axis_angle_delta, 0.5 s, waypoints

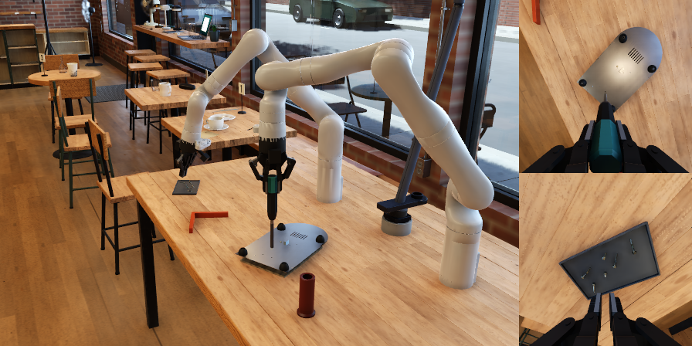R 520 -701 830, 17 -22 -96, 79 62 0, 10. L 492 21 1021, -1 1 -100, -95 33 1, 27. Camera 1146 1254 1576, -42 -84 -35, -90 44 0

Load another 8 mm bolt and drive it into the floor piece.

left position: -0.1 -0.1 -0.9; rotation: 0.61 -0.19 -0.77 0.1; gripper: 1.7
